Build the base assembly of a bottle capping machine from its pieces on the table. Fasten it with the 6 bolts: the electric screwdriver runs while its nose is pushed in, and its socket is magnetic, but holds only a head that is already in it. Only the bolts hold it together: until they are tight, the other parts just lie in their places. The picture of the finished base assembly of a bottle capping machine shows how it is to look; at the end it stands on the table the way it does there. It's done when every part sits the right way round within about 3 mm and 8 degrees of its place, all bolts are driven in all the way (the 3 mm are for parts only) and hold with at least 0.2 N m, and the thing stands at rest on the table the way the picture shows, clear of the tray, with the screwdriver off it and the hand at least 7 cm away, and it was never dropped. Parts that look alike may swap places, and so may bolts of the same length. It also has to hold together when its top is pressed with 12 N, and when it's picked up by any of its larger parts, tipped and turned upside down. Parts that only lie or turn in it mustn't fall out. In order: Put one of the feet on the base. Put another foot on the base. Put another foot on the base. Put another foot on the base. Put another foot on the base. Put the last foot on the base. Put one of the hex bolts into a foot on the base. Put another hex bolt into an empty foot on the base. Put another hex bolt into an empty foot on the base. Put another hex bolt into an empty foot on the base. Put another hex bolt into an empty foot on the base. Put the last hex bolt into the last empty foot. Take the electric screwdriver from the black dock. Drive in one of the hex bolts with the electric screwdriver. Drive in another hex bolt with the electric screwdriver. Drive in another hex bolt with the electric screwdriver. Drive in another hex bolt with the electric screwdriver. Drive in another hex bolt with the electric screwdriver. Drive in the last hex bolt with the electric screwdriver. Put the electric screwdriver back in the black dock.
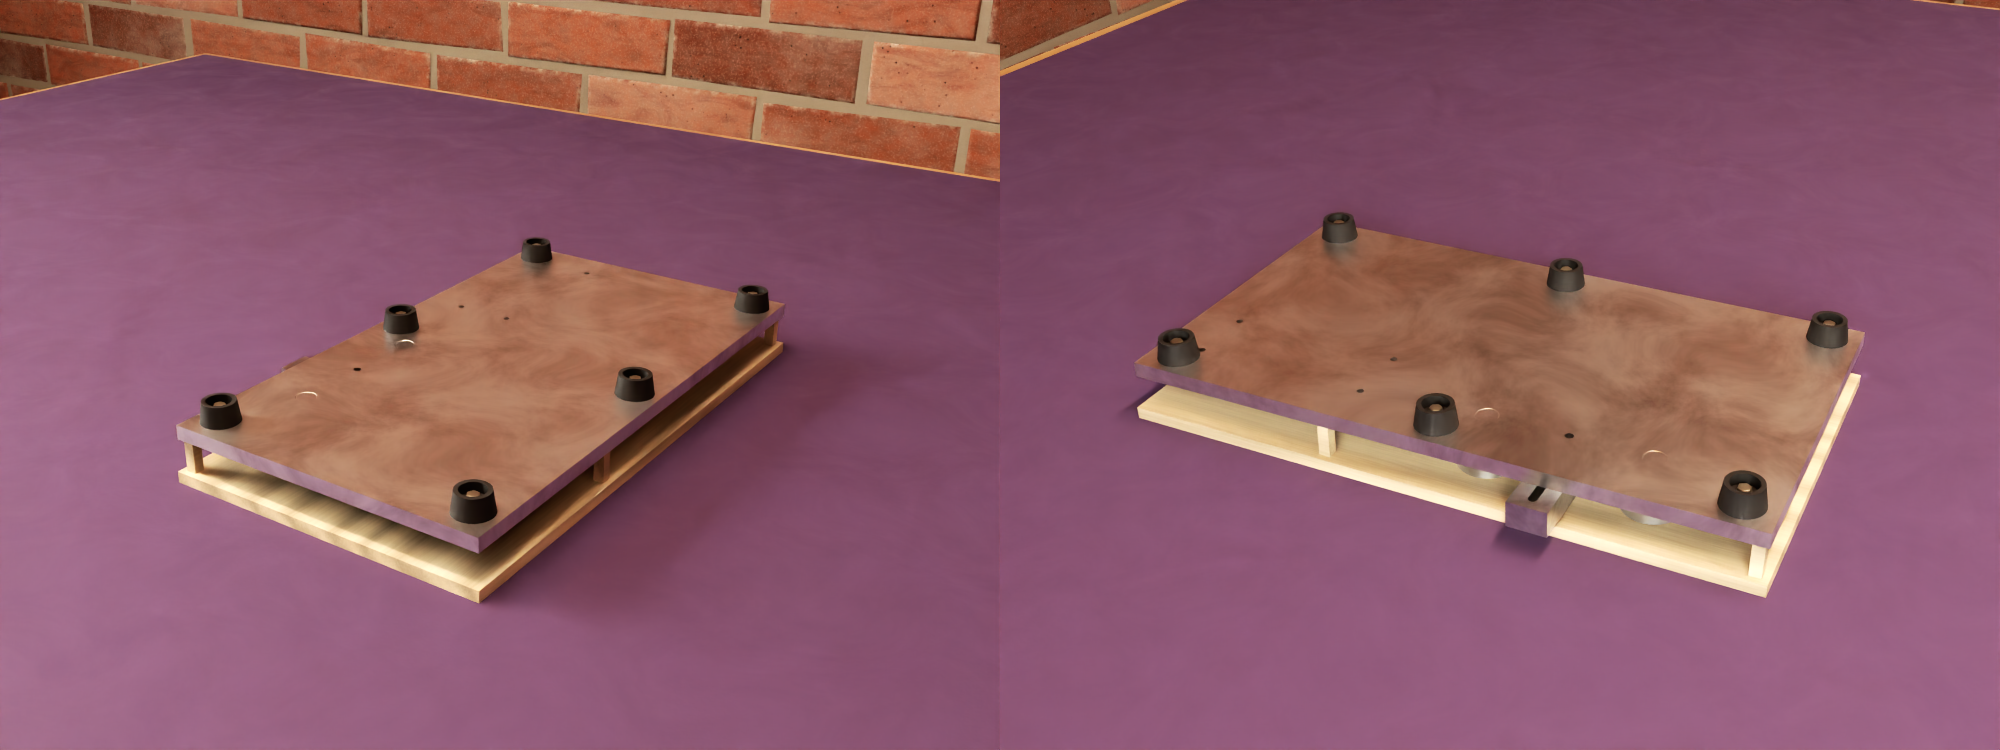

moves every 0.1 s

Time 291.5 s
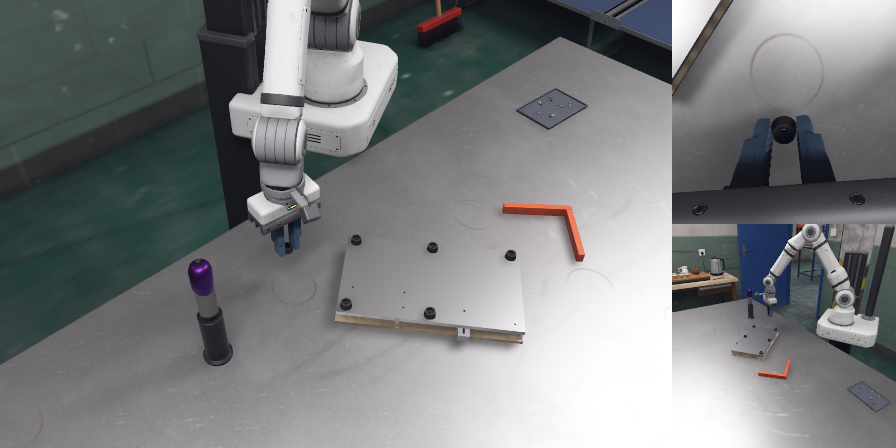C546 R487707437492600499420493440018e490578497

R550487482500491499500
R551490482500491500500
R551492482500490500500
R551494482500490500500
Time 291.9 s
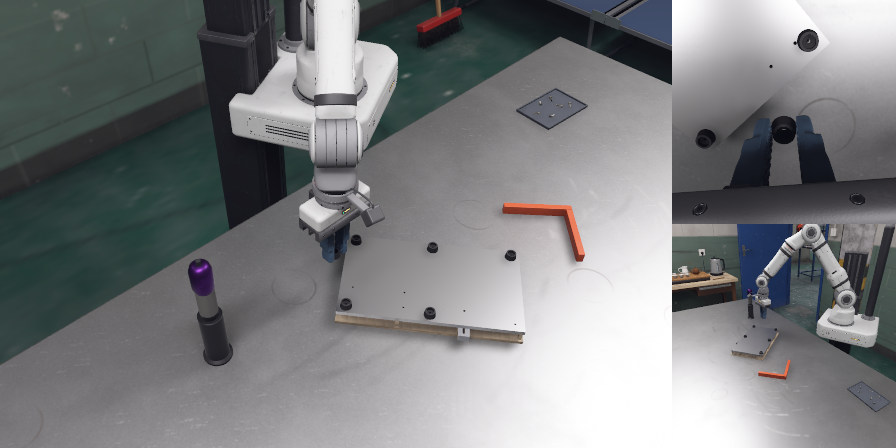C546 R507703431492600498429493430018e500578495

R551495482500490499500
R551496483500491499500
R550498483500491499500
R550500484500490500500
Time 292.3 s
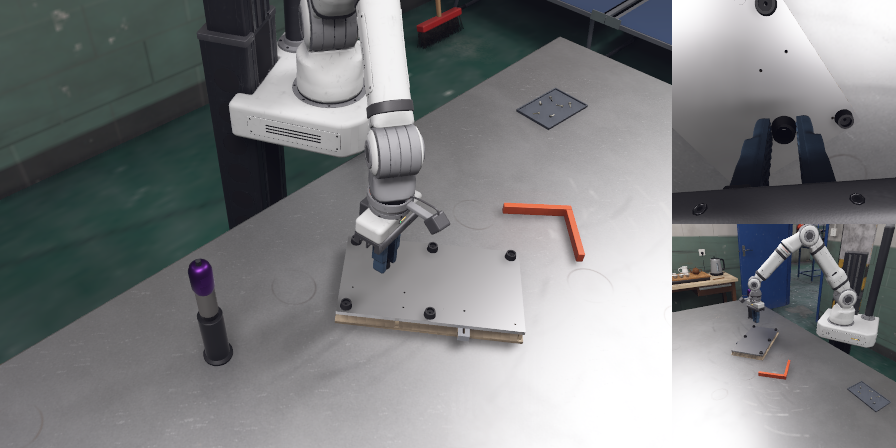C546 R527702425493600497438493421018e509581492

R551501484500490500500
R552501483500490499500
R552502484500490499500
R551505484500490499500
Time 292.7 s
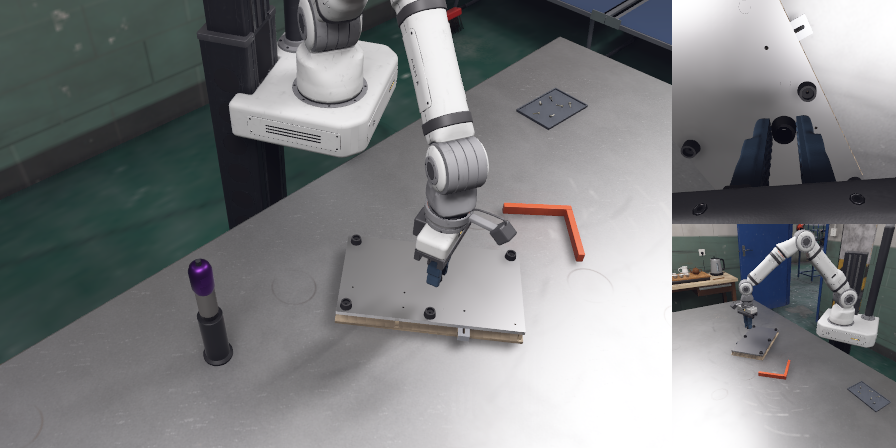C546 R548702419493600497450494413018e519587487

R552507483499491500500
R551508482500491500500
R550511483500491500500
R545514485500491499500
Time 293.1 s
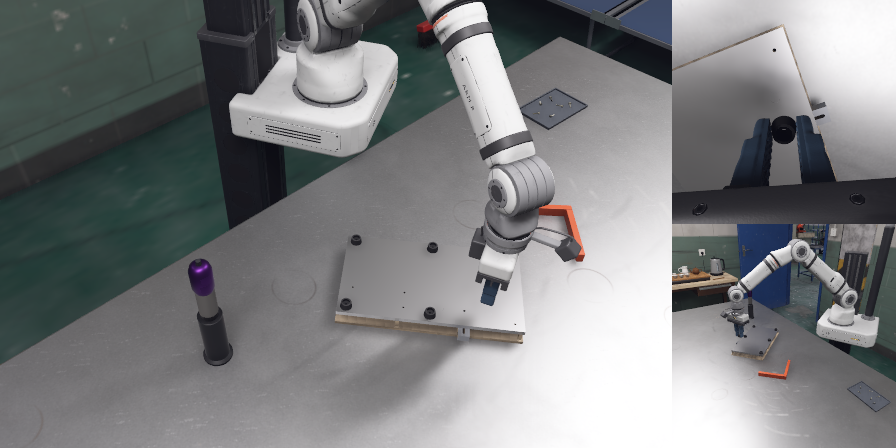C546 R568706412493600496462494408018e530597481

R538517487499493499500
R529517489499494499500
R519516493
R511513496500498500500
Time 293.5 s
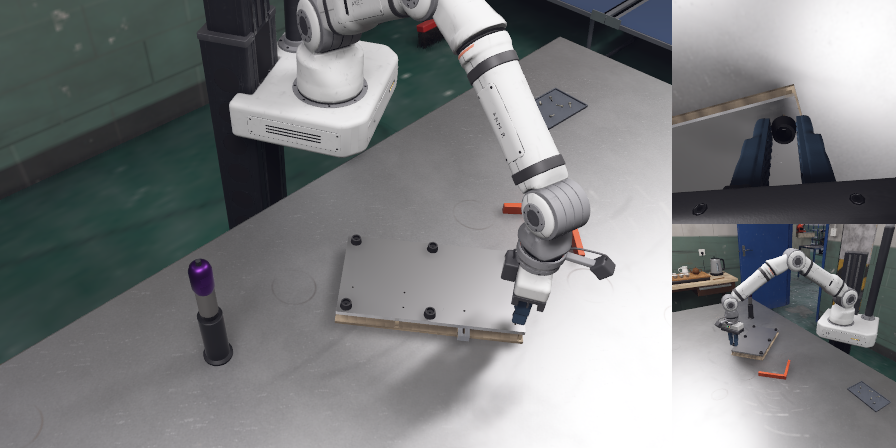C546 R578713409494600495468494405018e538607477

R505509498
R502505499
R500502500
hold
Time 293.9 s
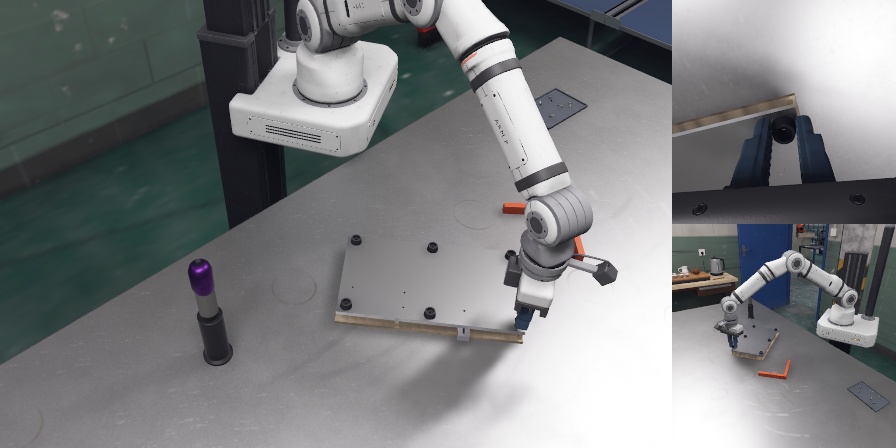C546 R579715408494600495469494405018e539609476

hold
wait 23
R498503501
R497506502
R496507502
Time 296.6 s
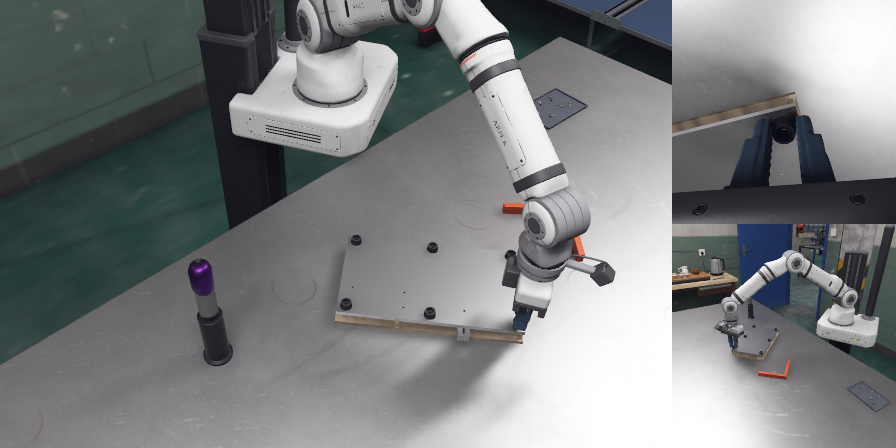C546 R578716409494600495469494405018e539609476

R497506501
R498505501
R499504500
hold
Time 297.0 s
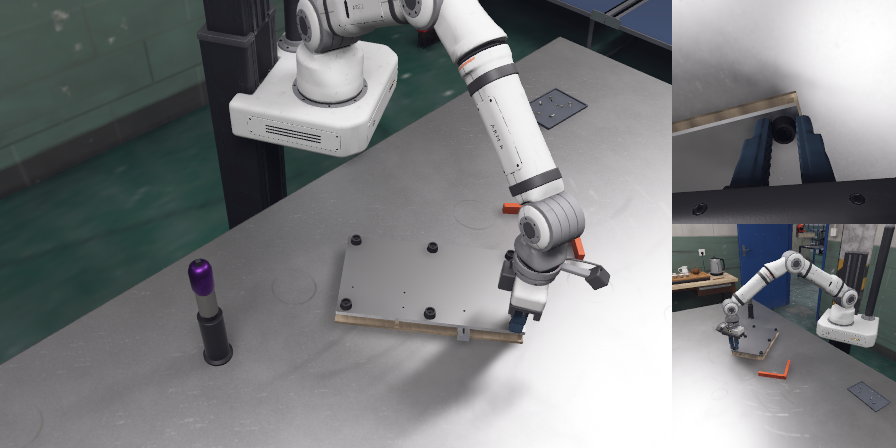C546 R578718409494600495469494405018e538610476

R500500500500500500515
R500500500500500500514
hold
hold
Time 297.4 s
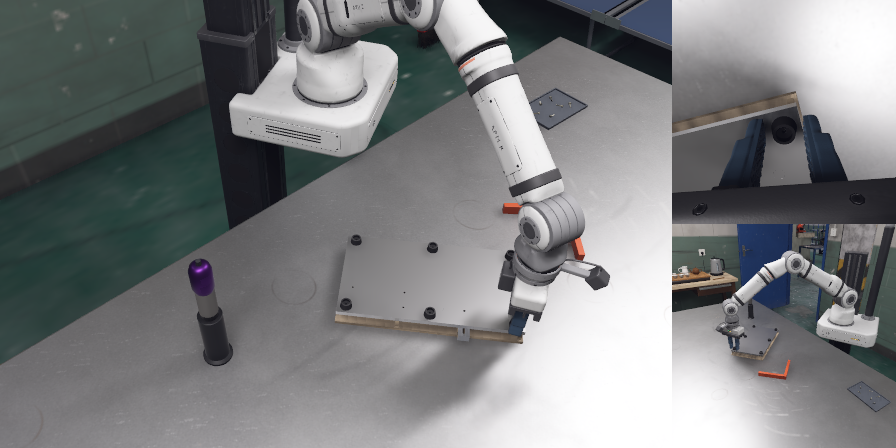C546 R578718409494600495469494405032e539610476

hold
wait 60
R500498500
R500495500500500500540
R501488505500499500540
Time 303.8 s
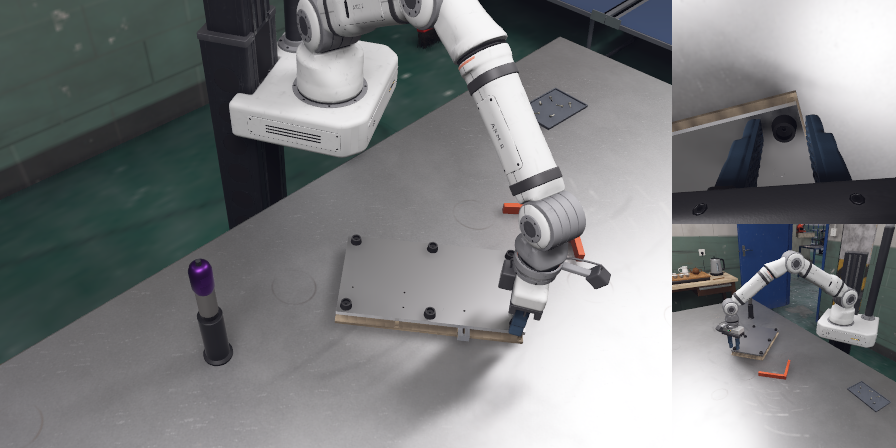C546 R578717409494600495469494405032e538610476

R503481512500498501540
R508479524500495502540
R514482536501493503540
R517486546501492504540
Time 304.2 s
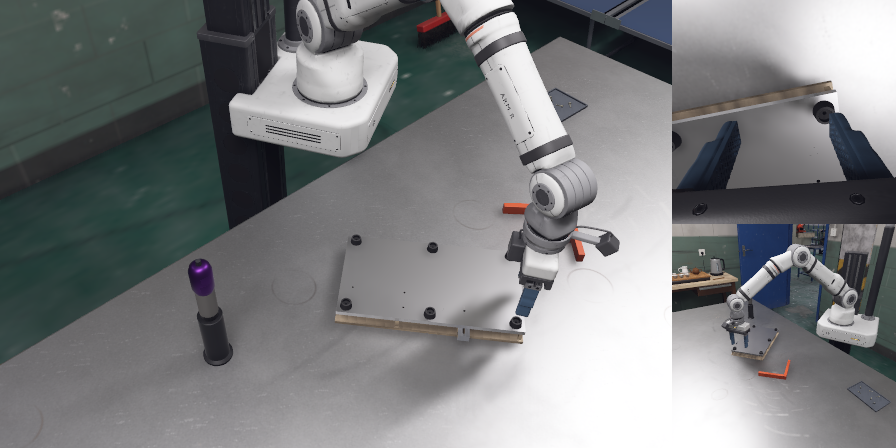C546 R581710420492600495476493403072e540602482

R518488550501491505532
R518491551501491505500
R517494550501491505500
R517495550501491505500
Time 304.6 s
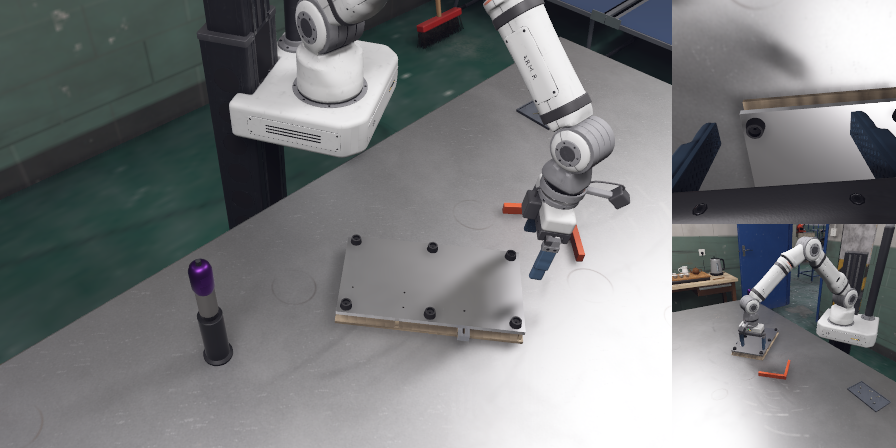C546 R588707441485599494488493401100e544593493

R517495551501490505500
R518495551501490505500
R518495551501491505500
R518495551501491505500
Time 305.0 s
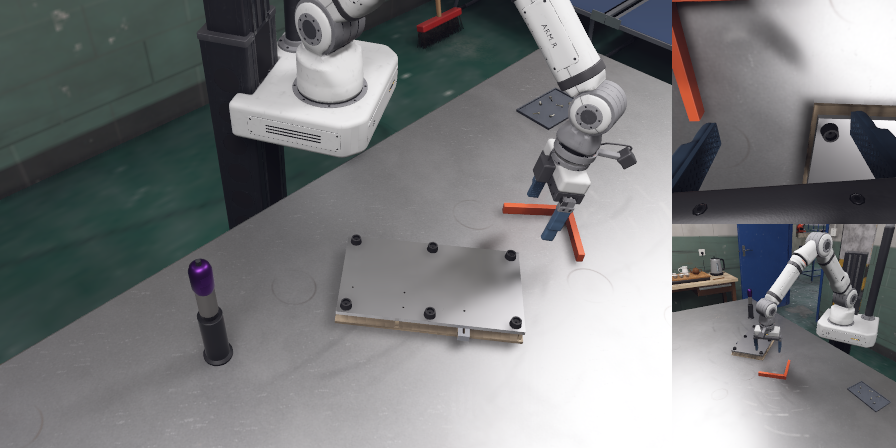C546 R595705461479598493502493400100e549588505

R518497551500491505500
R518498551500491505500
R518498551500491505500
R518498552500491505500
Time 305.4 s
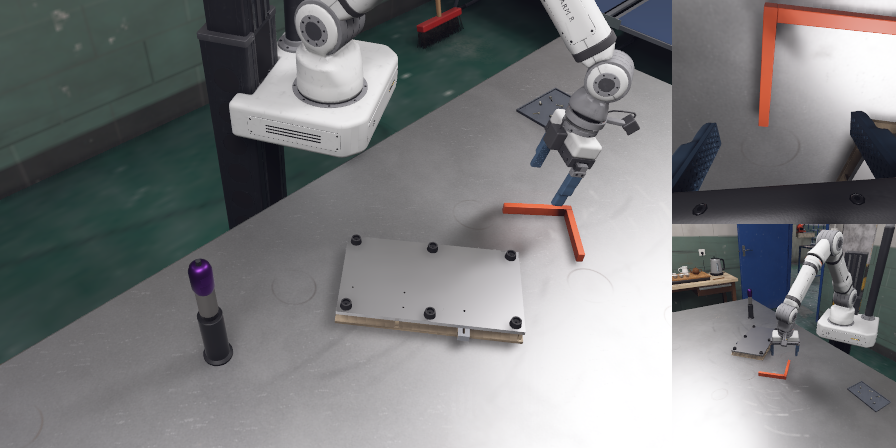C546 R602704482474596489515493401100e554586516

R518498552500491505500
R517498552499491505500
R517497551499491505500
R517497551499490504500
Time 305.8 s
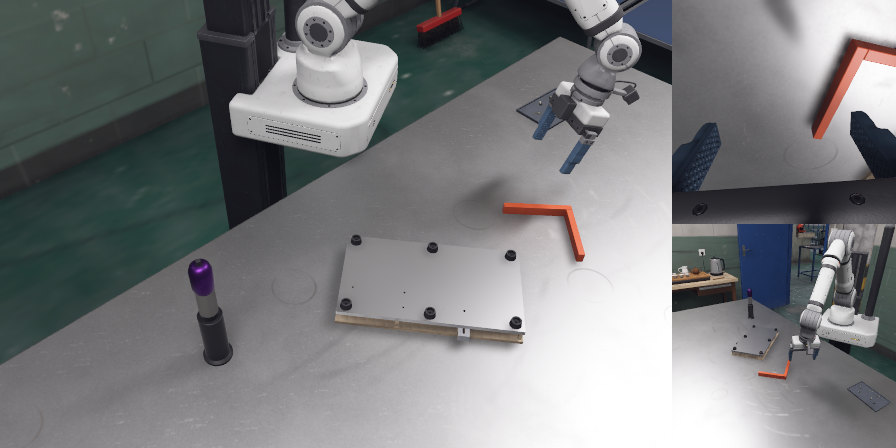C546 R608703503469594484528493404100e559585527

R518498550499490504500
R518499550499491504500
R518498551499491505500
R517498552499491505500
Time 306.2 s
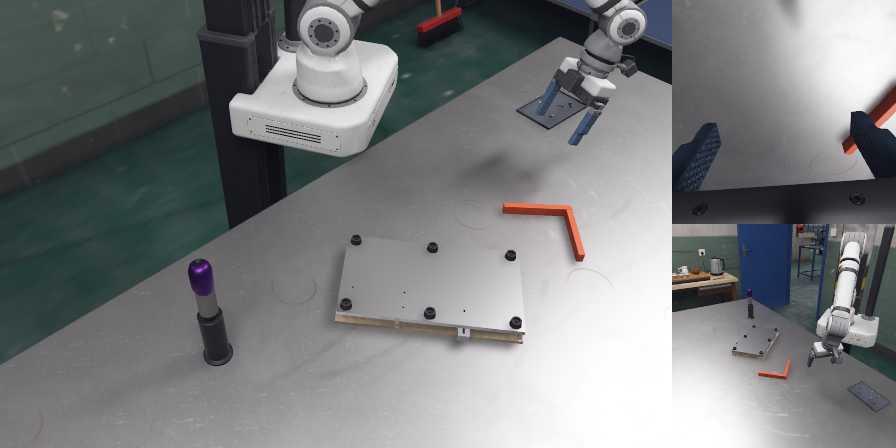C546 R615703524465591478541493409100e565586539

R517499552499491504500
R518500551498491504500
R518500550498491504500
R518500549498491504500
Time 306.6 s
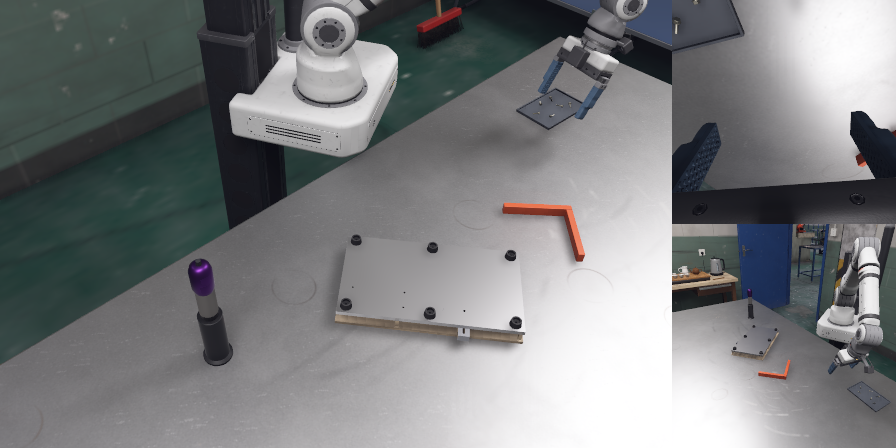C546 R621703542464589471551493414100e570590551

R518500549498491504500
R517500548498491504500
R517501548498491504500
R515501544498492503500
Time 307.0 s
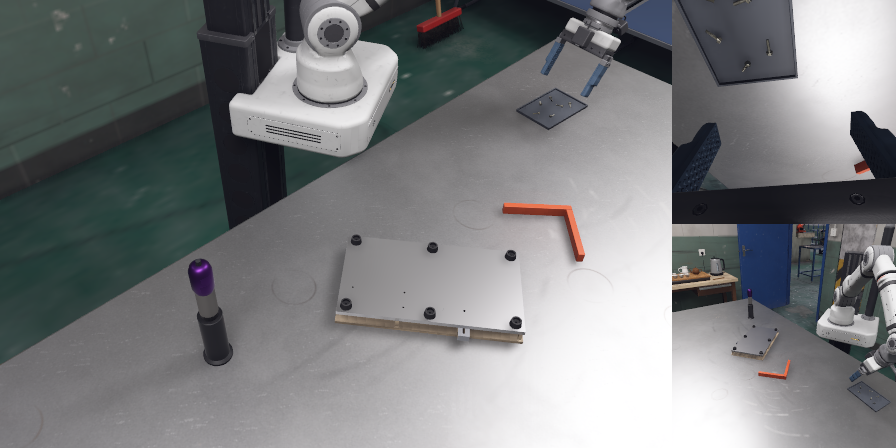C546 R628703563463585463563494423100e575597563

R513502539498493503500
R510501531498494502500
R508501523499496502500
R506501514499498501500
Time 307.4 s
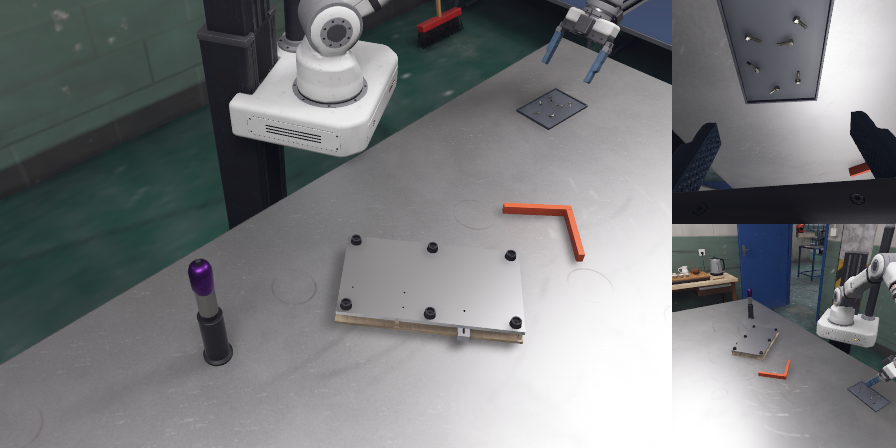C546 R631703575463583458569494428100e578603572

R504501508
R502500504500499500500
hold
hold
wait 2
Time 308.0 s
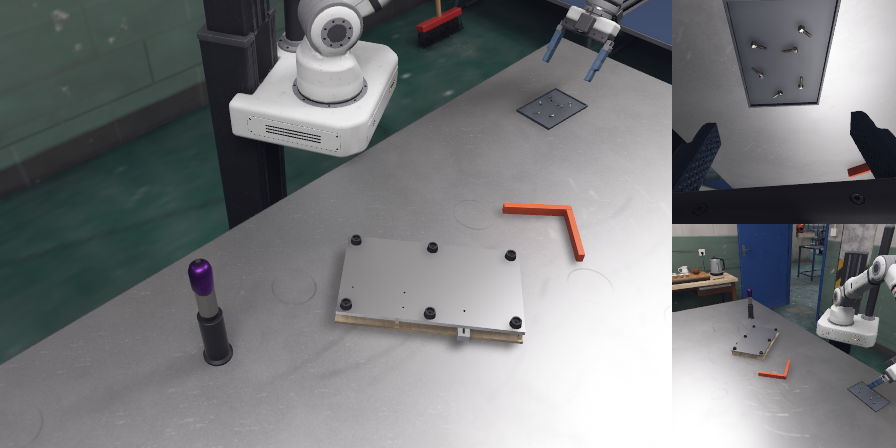C546 R632704577463583458570494429100e579605573

hold
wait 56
R500500500500500500460
R499498500500501500460
R499496499499502501460
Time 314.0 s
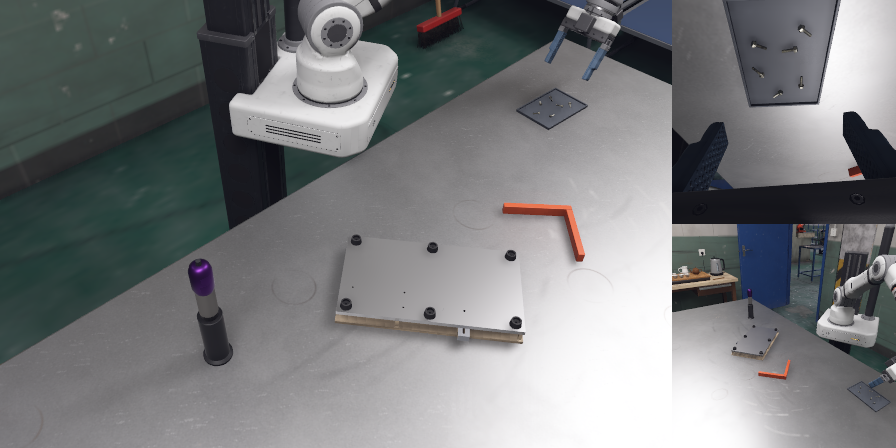C546 R632703577463583458569494428084e579605573

R497492498498504502460
R495490497497507504460
R492491496496511505460
R491494494495514507460
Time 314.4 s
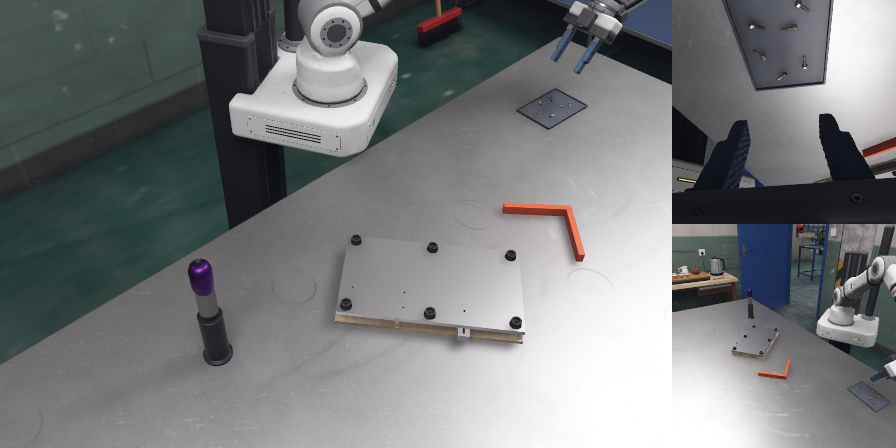C546 R630700575454579459561494421048e580605572

R491497493494515508460
R491499493495515509500
R491502493495515509500
R490505493496515509500
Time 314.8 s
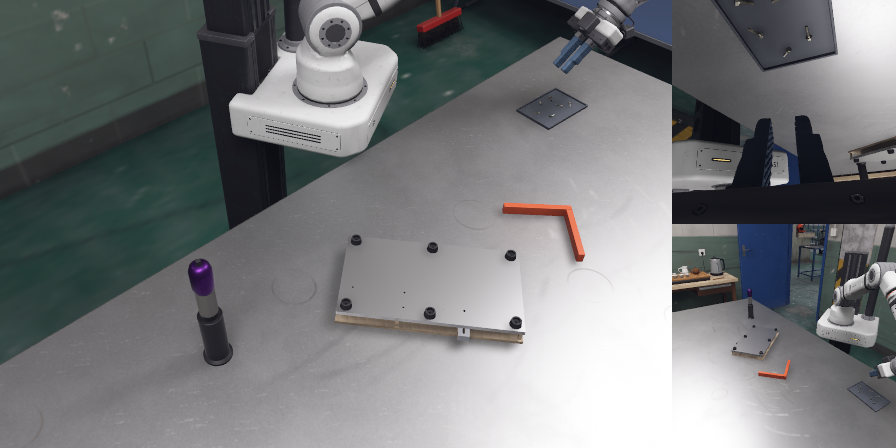C546 R627700572437569465544495410013e584611569

R490507493496515509500
R490509494497515509500
R489512495498515509500
R490515494498515510500
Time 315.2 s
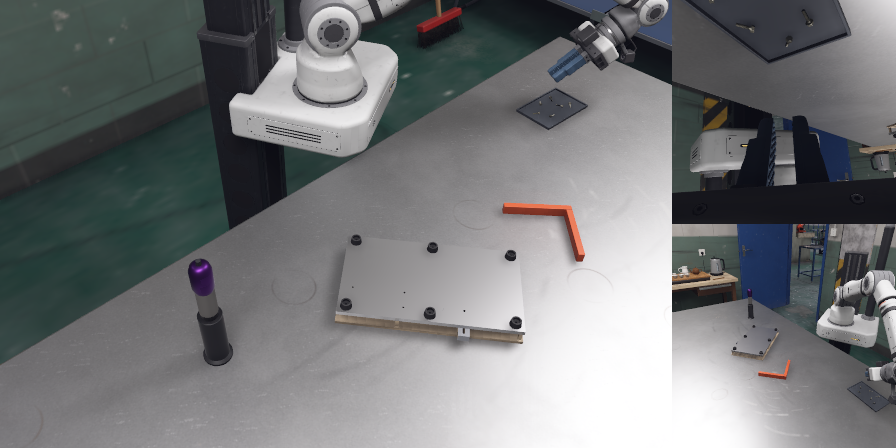C546 R624705570423559478525496403013e588618565

R490521494498514509500
R491528493499513509500
R492531495500510507500
R494531496500508505500
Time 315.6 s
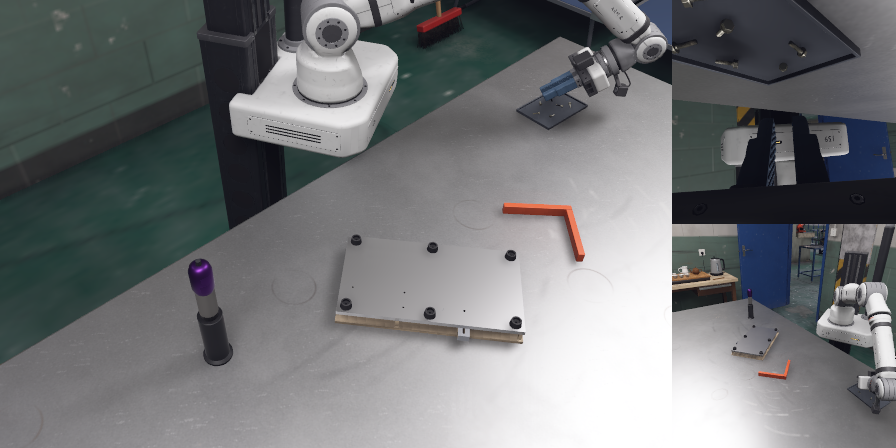C546 R621716567414550490509496400013e593628560

R497526498
R499519499500502501500
R500512500
R500507500
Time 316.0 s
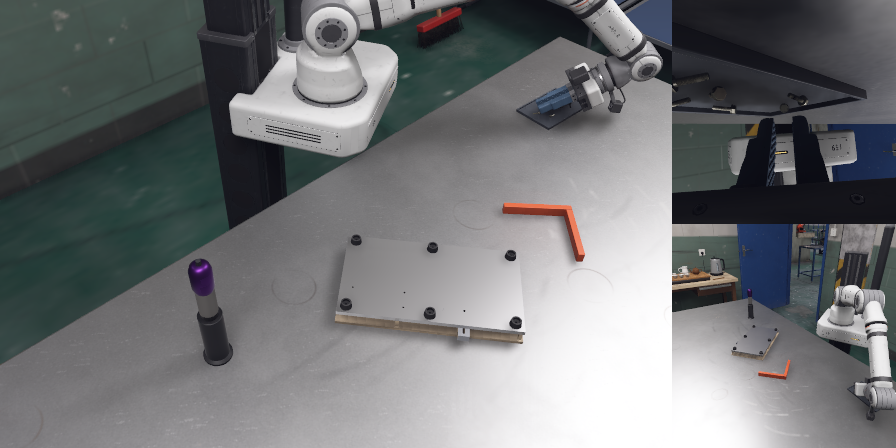C546 R621723567413548493506496400013e595635559

R500503500
hold
R500500500
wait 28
R499501500
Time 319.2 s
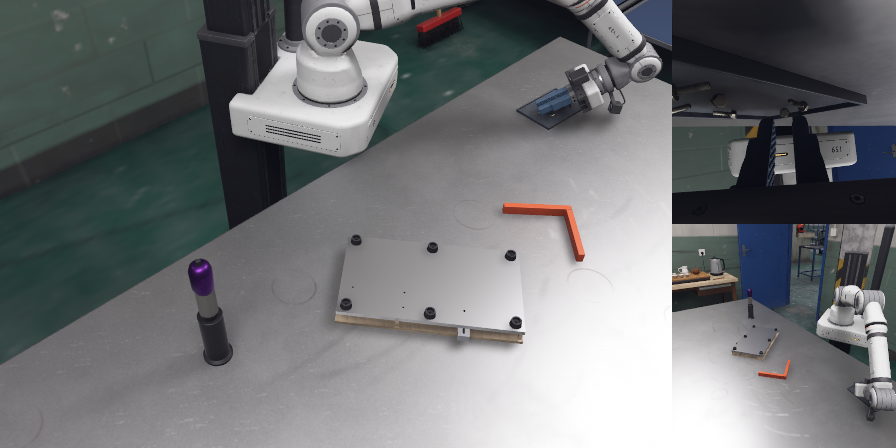C546 R621724567413548493506496400013e596636559

R499502499
R499503499
R500503499
R500503500
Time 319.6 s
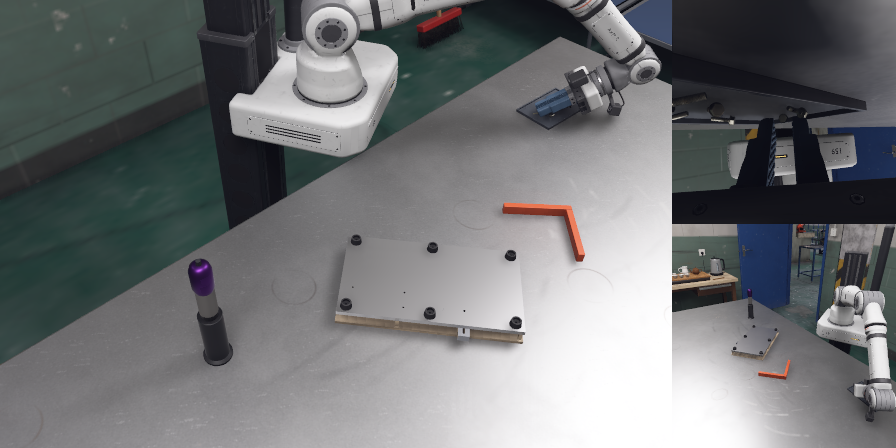C546 R621725567413548493506496400013e596636558

R500503500
R499503500
R500500500
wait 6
R500500500500500500497
R500500500500500500505
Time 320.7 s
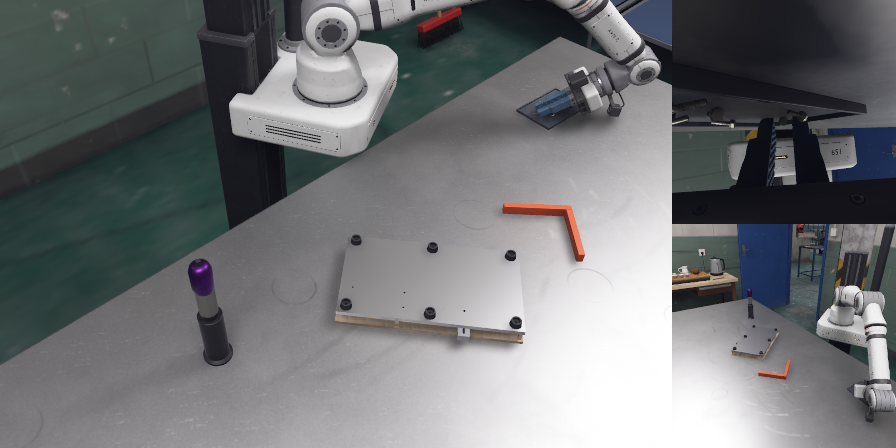C546 R621725567413548493506496400013e596637558

hold
R499500500500500500505
hold
R500500500500500500505
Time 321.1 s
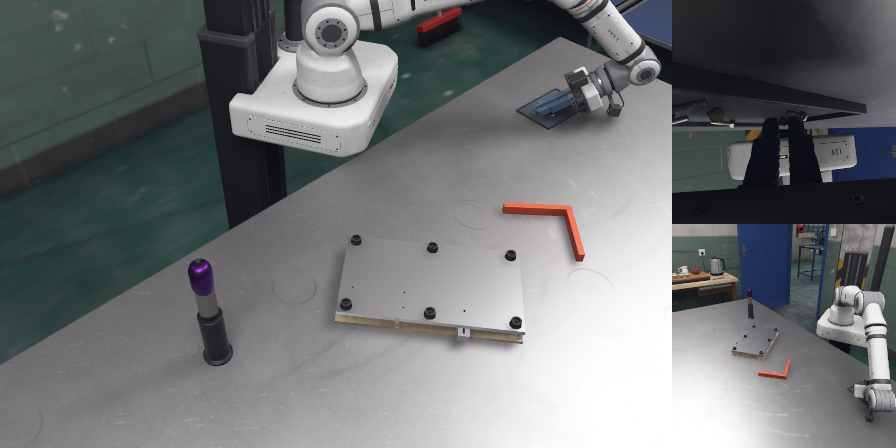C546 R621725567413548493506496400006e596637558

R500500500
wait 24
R500499500
R500496500
R499491499
R498482496500500498500
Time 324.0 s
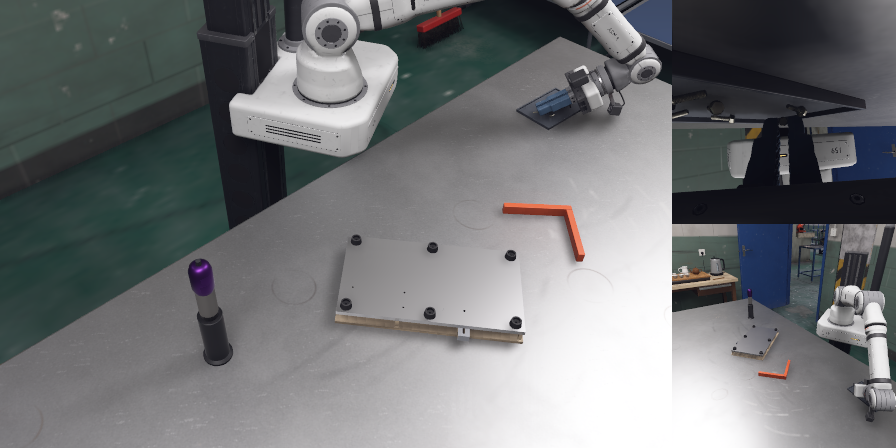C546 R621724567413548493506496400006e596636558

R496474490500501496500
R493468480500502493500
R490468470500503490500
R488471461500503487500
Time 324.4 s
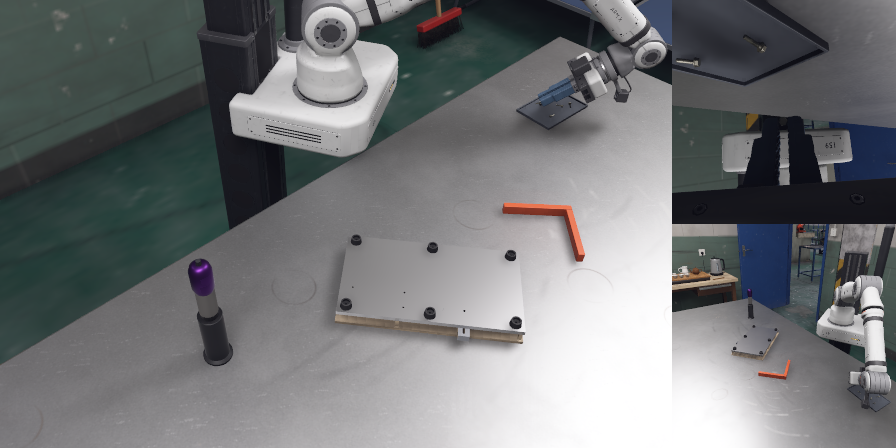C546 R618713559417556495503496400006e590620554

R486477456500503485500
R484482453499503484500
R482485451499504483500
R482487450499504483500
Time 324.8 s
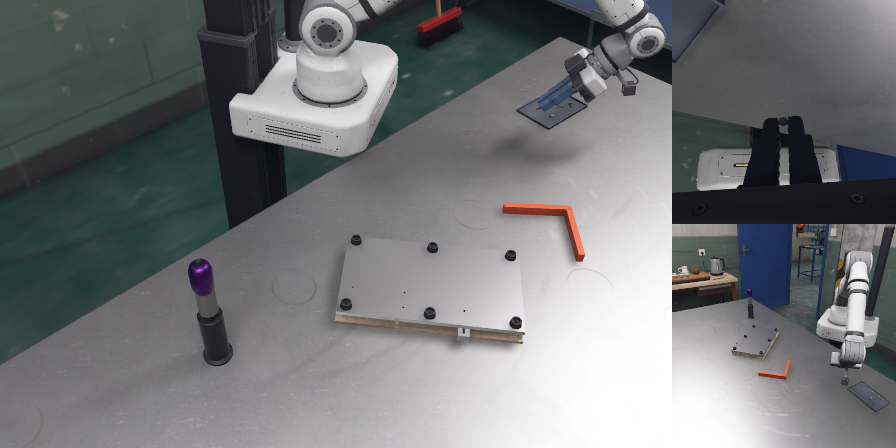C546 R613705541431572498498495400006e578600543

R483488449498504483500
R484491448498503483500
R483493448498503483500
R482495448498504483500
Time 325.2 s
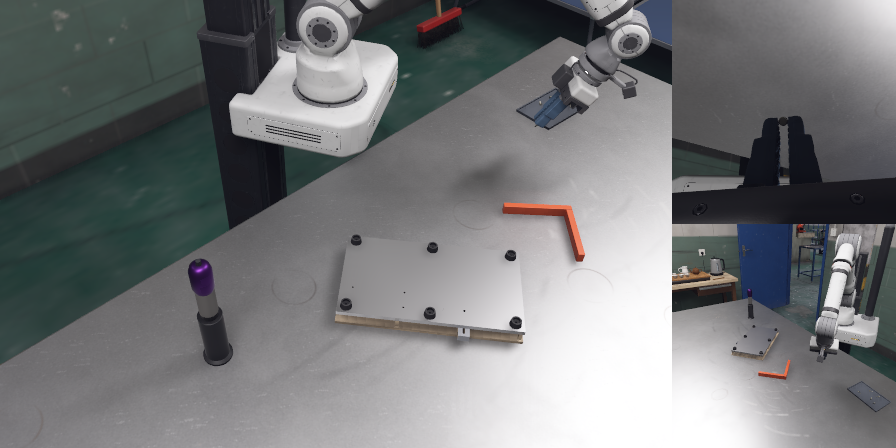C546 R606700520450587500491495401006e564587533

R482495448497504483500
R483496448497504483500
R484497448497504483500
R484499448496504482500
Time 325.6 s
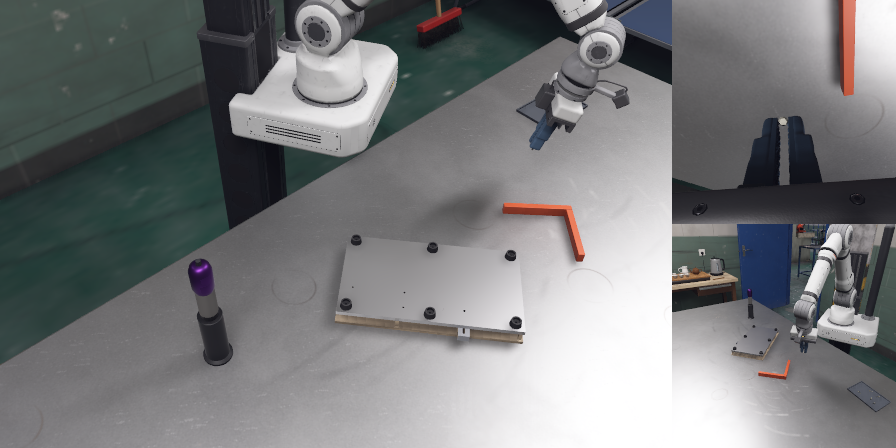C546 R600699501469595499485495401006e550579525

R483500447496504482500
R482502448496504483500
R483504448496504483500
R483506449496504483500
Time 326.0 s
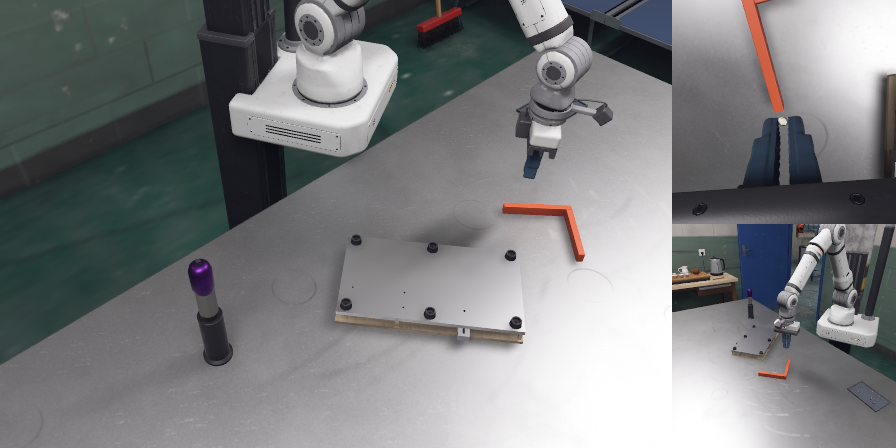C546 R593699478496600495477495403006e539576517

R483507449495504483500
R482510449495504483500
R484512451495504484500
R485514457496503486500
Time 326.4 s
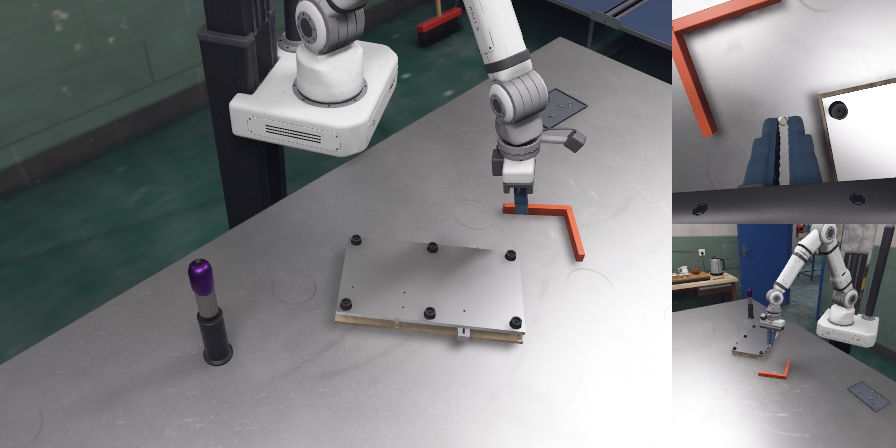C546 R586702457518598489471495405006e532577508

R489515466496502489500
R492514477497502492500
R495512487498501495500
R498508495
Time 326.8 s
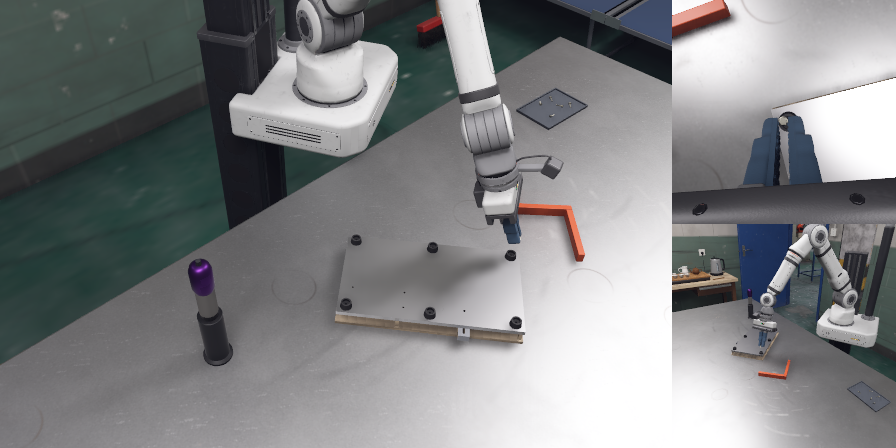C546 R582707447530594485467495406006e529581500

R500505498
hold
hold
hold
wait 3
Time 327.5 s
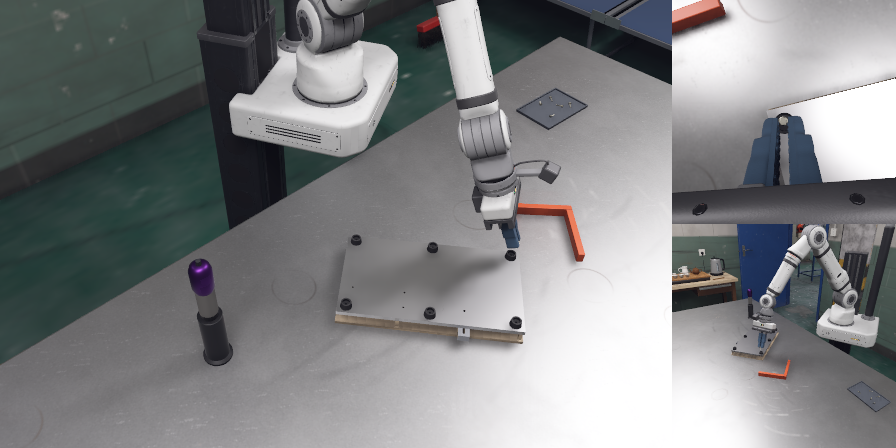C546 R582709446530594484468495406006e530582499

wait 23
R499503501
R498507501
R497509501
R497509501
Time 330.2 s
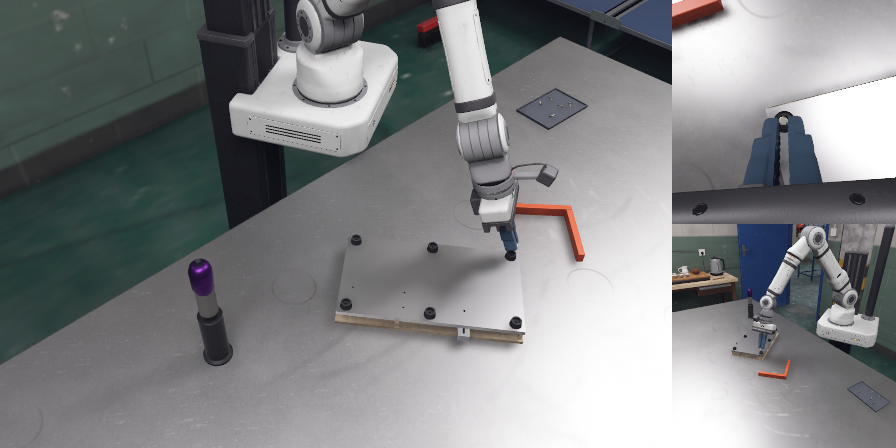C546 R581711446530594484468495406006e530583498

R498508501
R499507501
hold
hold
